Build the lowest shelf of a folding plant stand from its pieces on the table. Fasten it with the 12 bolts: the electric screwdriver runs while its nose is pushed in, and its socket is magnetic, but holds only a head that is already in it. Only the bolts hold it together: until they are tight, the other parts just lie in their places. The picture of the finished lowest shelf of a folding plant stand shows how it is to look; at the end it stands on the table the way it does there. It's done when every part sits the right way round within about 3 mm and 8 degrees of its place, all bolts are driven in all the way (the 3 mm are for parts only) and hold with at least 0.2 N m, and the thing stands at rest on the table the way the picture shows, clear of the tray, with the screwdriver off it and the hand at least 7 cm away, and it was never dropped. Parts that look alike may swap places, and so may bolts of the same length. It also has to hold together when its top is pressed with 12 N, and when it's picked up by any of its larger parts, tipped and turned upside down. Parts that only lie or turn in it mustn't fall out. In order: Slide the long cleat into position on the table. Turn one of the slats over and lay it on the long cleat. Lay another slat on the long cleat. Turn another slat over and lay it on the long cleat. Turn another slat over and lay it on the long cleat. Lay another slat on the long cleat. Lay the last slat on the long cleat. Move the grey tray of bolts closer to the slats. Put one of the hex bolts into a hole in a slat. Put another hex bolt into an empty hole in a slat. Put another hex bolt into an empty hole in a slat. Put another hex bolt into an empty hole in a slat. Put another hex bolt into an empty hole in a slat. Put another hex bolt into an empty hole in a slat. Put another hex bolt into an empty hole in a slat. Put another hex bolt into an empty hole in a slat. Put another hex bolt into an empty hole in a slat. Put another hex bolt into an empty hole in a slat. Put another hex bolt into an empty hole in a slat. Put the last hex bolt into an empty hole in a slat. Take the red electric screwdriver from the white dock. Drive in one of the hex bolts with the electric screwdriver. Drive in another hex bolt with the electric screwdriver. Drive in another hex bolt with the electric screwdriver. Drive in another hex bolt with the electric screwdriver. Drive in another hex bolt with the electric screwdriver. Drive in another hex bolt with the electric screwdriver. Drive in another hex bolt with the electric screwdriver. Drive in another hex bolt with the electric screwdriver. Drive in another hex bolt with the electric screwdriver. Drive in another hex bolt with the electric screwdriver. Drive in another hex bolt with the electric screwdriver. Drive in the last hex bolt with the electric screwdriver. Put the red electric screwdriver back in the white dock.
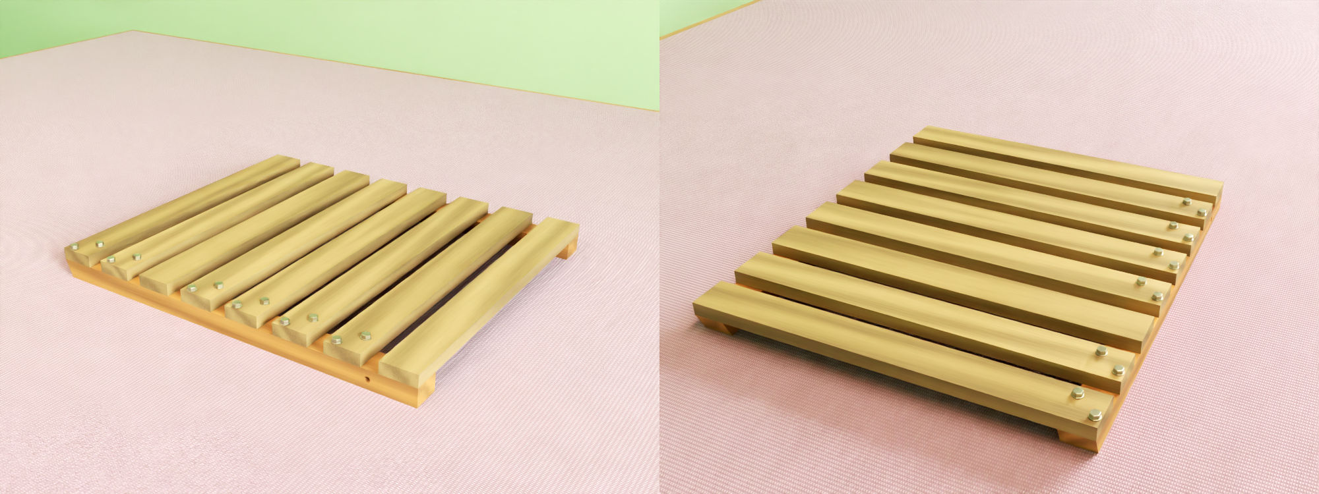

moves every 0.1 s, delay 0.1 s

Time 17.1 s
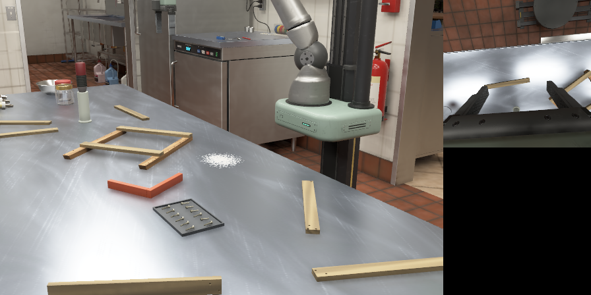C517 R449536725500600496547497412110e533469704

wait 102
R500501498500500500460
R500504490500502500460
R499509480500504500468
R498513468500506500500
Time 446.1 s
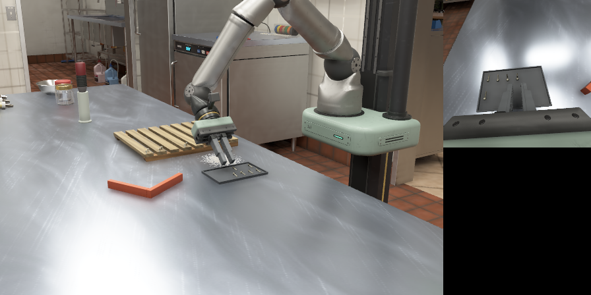C517 R501604555534566433410501456014e536496605

hold
hold
hold
hold
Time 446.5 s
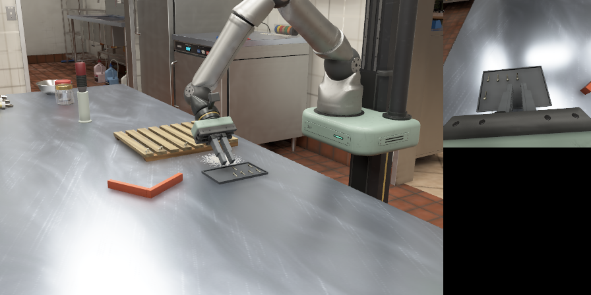C517 R501604555534566433410501456014e536496605

hold
hold
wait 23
R502501497500500500503e503501496
R506502490
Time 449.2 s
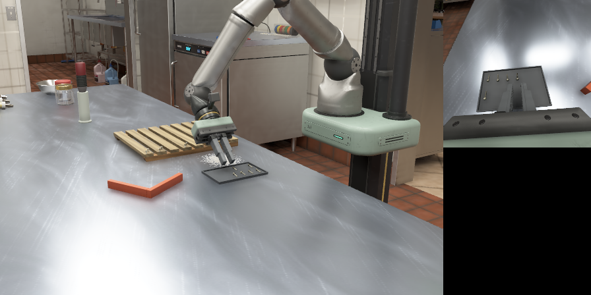C517 R501604554534566433410501456015e536496605

R508503485500500500496
R508504486
R506505489
R505506492
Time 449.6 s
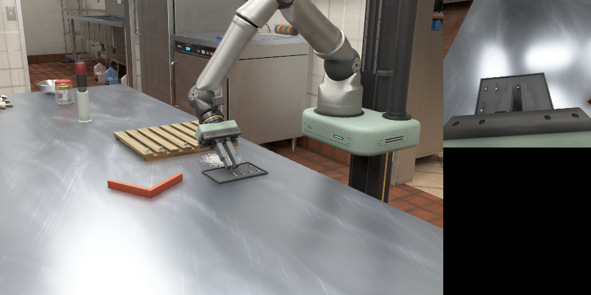C517 R504606549534566433410501456013e538497602

R503506495
R501506497
R500505498
hold
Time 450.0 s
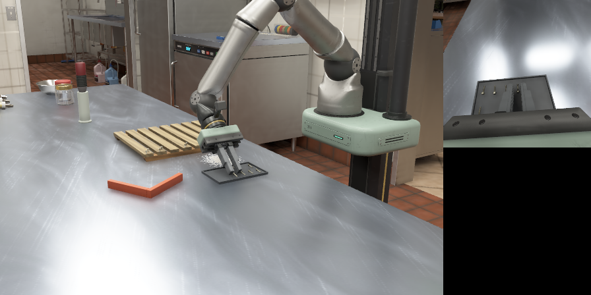C517 R505609547534566433410501456013e538499601

hold
R500501500500500500487
hold
hold
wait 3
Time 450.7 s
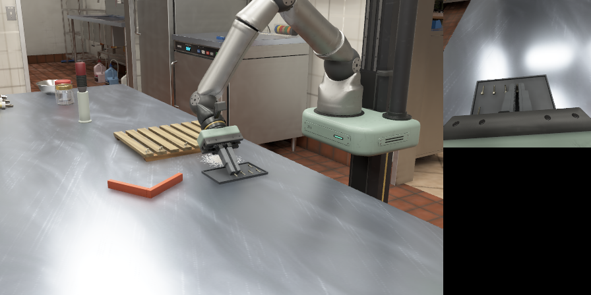C517 R505609547534565432410500456006e538499601

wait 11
R500494502
R499485504502500501500
R494479512507500504500
R489479523512500507500
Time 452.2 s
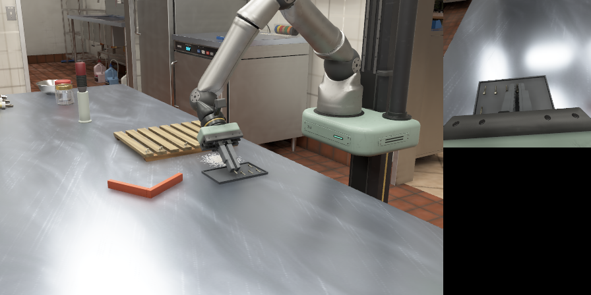C517 R505606547533566433410501456006e539496602

R486483529515500508500e522479502
R485489530516500509500
R484495531517499509500
R484498532517499509500
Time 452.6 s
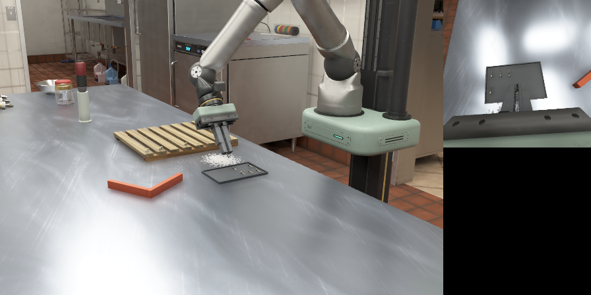C517 R500599559524582449410499456006e548487603

R485500531517500509500
R487500531517500509500
R486500531517499510500e516499489
R486500532517499510500
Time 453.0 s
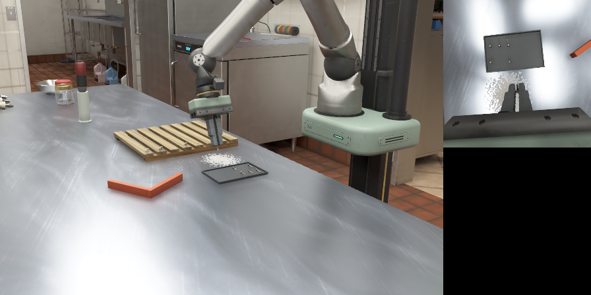C517 R493599573512595471411498455006e554485601

R486500531517500509500
R486499531517500509500
R485500531517499509500
R485500531517499510500
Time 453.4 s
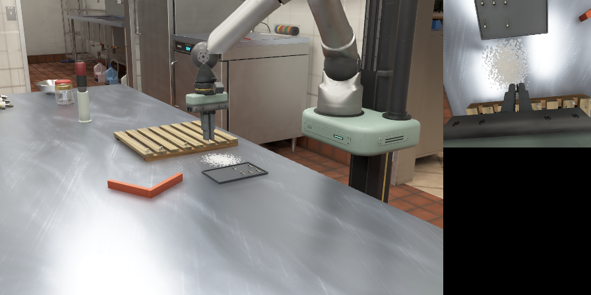C517 R487599587498600496411497454006e560485596

R486501529515500509500
R489503526514500508500e509515480
R492506518510500506500
R497509509505500503500
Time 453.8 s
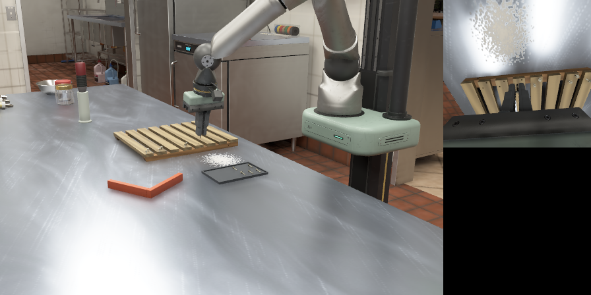C517 R480600600485597519412496452006e564490589

R499508504502500501500
R500504501
hold
hold
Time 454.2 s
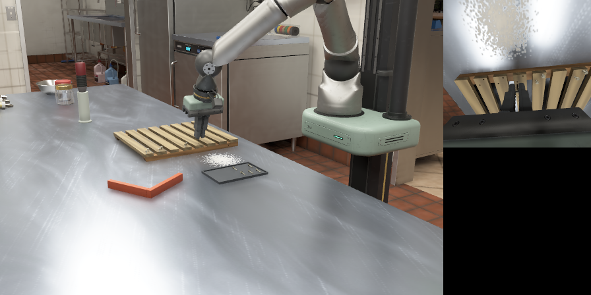C517 R480603602482596523412495452006e564493586

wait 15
R500501500
R500503500
R501504500
R501504500
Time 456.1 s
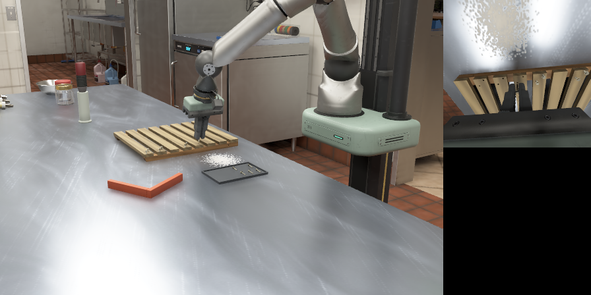C517 R480603602482596523412495452006e564493586

R500503500
R500502500
R500501500
R500501500
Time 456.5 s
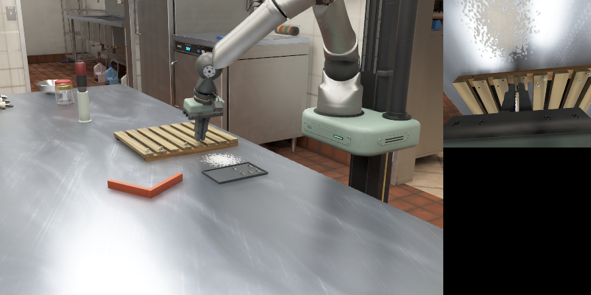C517 R480605602482596523412495452006e563494586

R500501501
hold
R500502501502500501500
R500502500507500503500
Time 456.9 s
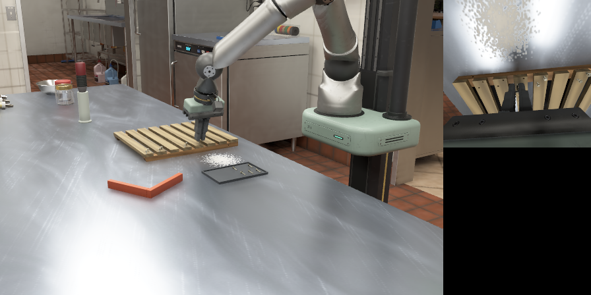C517 R480605602482596523412495452006e563494586

R501502500511500506500
R501502499513500507500
R501502498511500506500
R500503498506500504500
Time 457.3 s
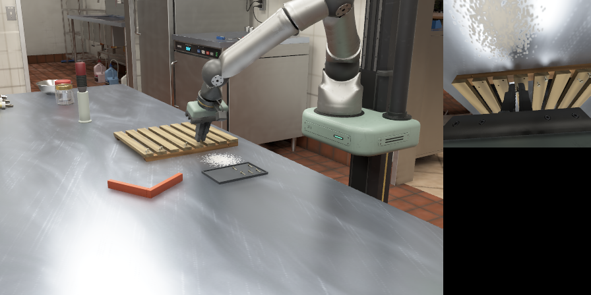C517 R480605602474588539413495452006e570501577

hold
hold
hold
hold
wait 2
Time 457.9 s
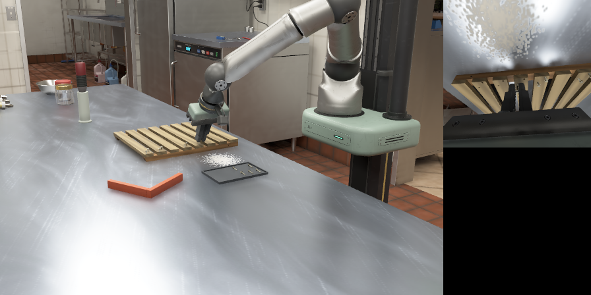C517 R480605602472586542413495451006e573505574

hold
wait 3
R500501499
R500500499499500499500
R500498499495500497500
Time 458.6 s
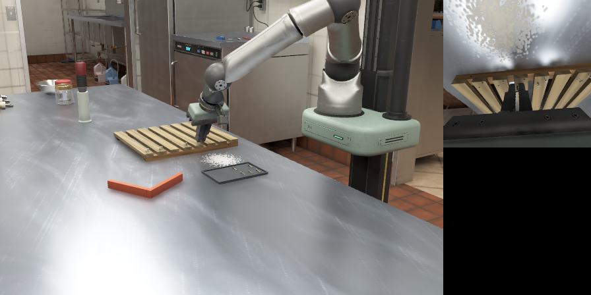C517 R480605602472586542413495451006e573505574

R500495500490500495500
R499494501488500493500
R499495500487500492500
R499497500491500495500
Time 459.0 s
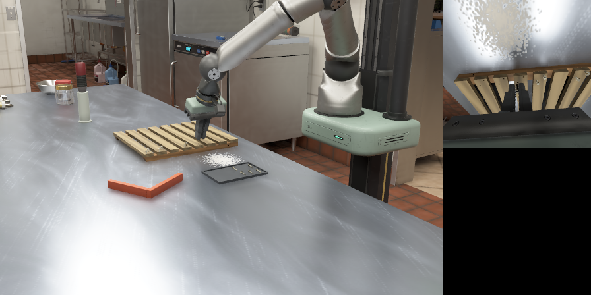C517 R480603602480594529412496452006e568497581

hold
hold
hold
hold
hold
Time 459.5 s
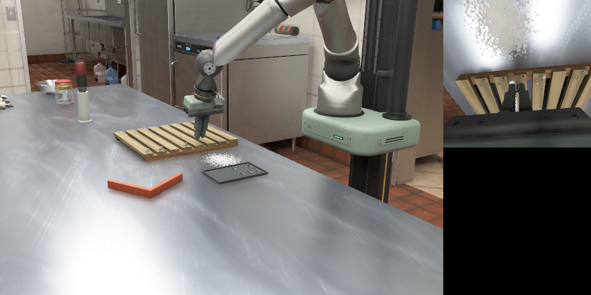C517 R480602602482596524412495452006e564493586

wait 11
R500501500
R500503500
R500504500
R500504500
R500503501
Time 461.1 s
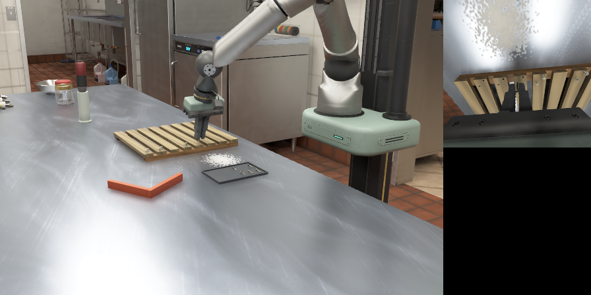C517 R480603602482595524412495452006e564493586

R500503501
hold
R500501501
R499501501
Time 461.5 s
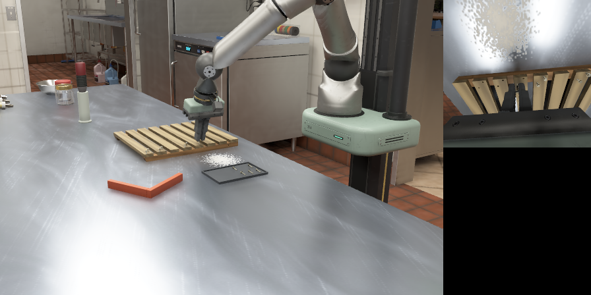C517 R480605602482596524412495452006e563494586

hold
R500502500504500502500
R501502500509500505500
R501501499512500507500
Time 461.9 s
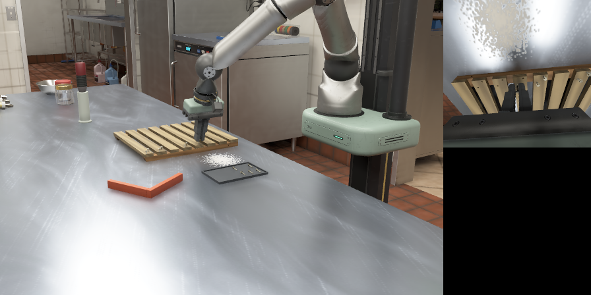C517 R479605602481595526412495452006e564495584

R501500499513500507500
R501500499509500505500
R500501500504500502500
hold
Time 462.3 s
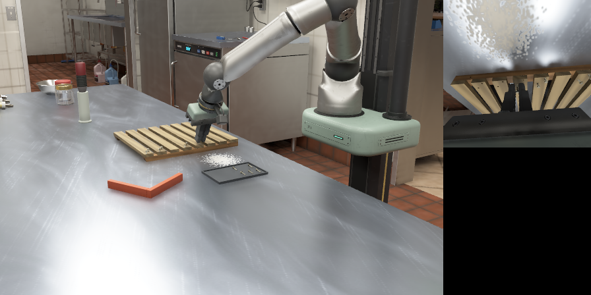C517 R480606602472587541413495451006e572504575

R500500500500500500500
hold
hold
hold
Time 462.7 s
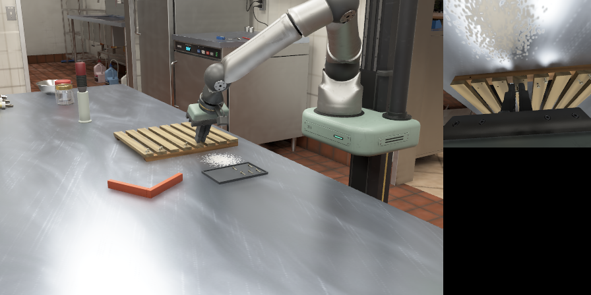C517 R480606602472587541413495451006e573504574

hold
hold
hold
hold
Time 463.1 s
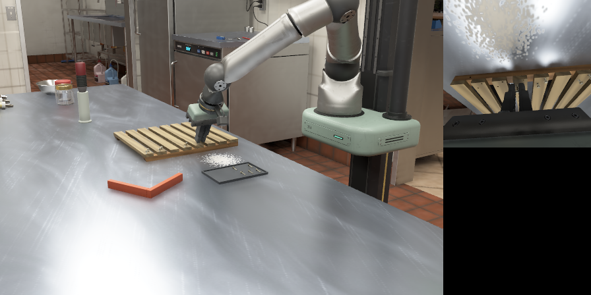C517 R480606602472587541413495451006e573504574

hold
R500500500500500500514
R500500500500500500508
hold
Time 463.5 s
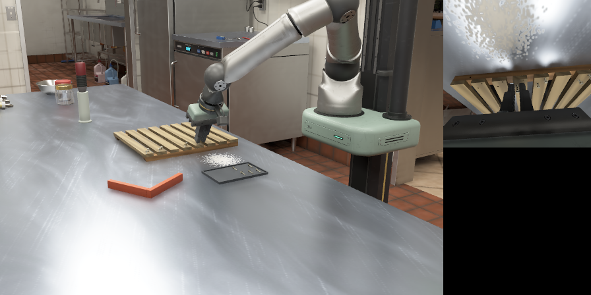C517 R480606602472587541413495451017e573504574

hold
hold
R501493500
R501485499
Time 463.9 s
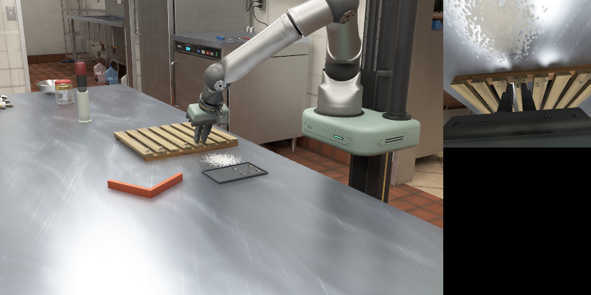C517 R480605602472587541413495451014e573504574

R504485493495500497500
R507491485490499494500e496478516
R509496482487499492500
R511500480485499491500
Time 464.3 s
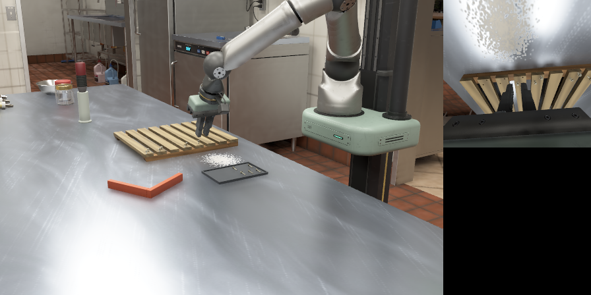C517 R482600598477592532413495451014e573498578

R511502480485499491500
R512503480485499491500
R512504480485498491500
R511504481485498491500
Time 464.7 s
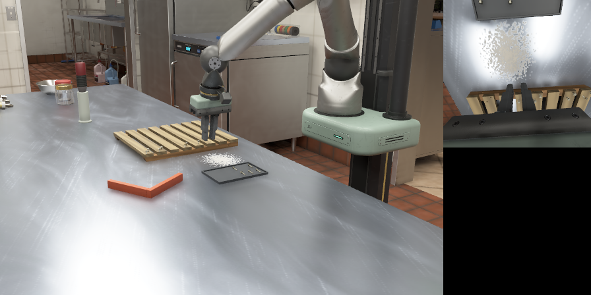C517 R488601588490599510413496450014e567489588

R511503480485499490500
R511503480485499490500
R511502481485499490500
R512501481485499490500
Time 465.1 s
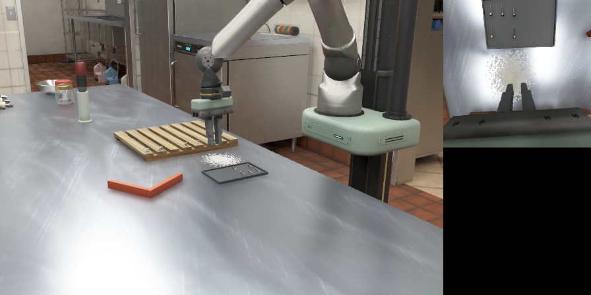C517 R493602580504599488414497449014e560485597

R511500480485499491500
R511499480485499491500e485503509
R510499481485499490500
R510499481485499490500
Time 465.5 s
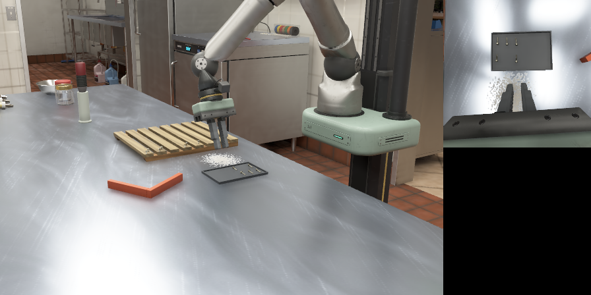C517 R497601572517594469414498448014e553485602

R510500481485499490500
R511502481486498490500
R510505482486498490500
R509509483486499490500
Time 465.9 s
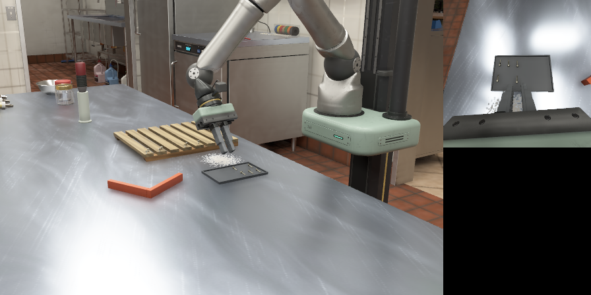C517 R502601562533579448416499446014e545489605

R507510485489500492500
R506508489492500495500
R504505494495500497500
hold
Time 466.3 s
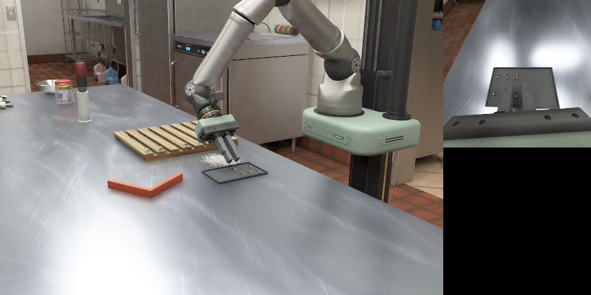C517 R505604557541566437416500446014e537495605

hold
hold
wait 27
R500500500500500500503
R503501496
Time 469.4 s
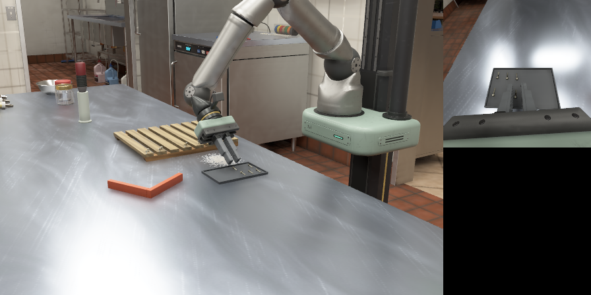C517 R505604557541566437416500446014e536496606

R507502490500501500496
R510503487
R510504487500501500500
R508505489e505502492
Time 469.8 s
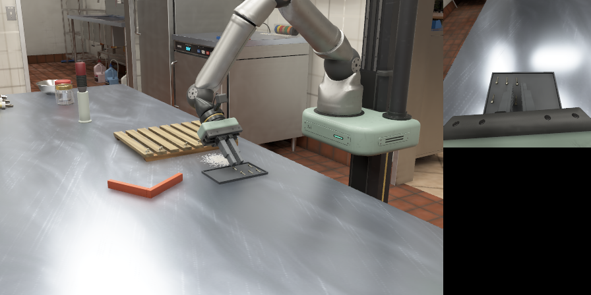C517 R507605554541566436415500447013e537496604

R506506493
R503506496
R502506498
R501504499
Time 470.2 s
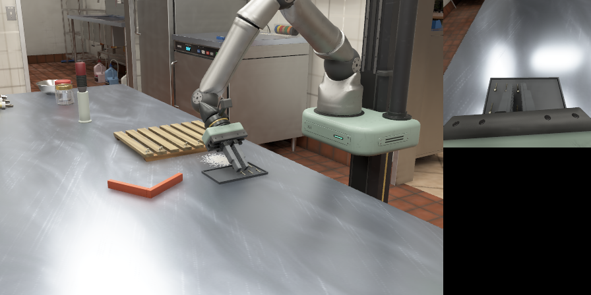C517 R511608550540566436415501447013e538497602

hold
R500500500500500500487
hold
hold
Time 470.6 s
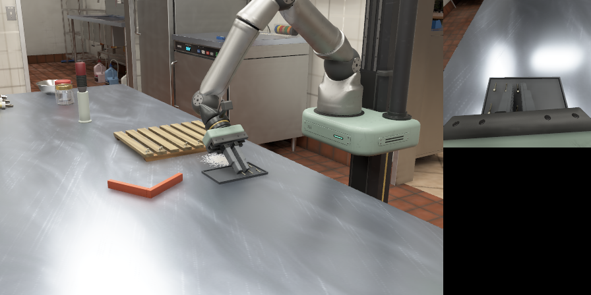C517 R511609549540566436415500447006e538498601

hold
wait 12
R499495501
R498486502501500501500
R494480508505501504500
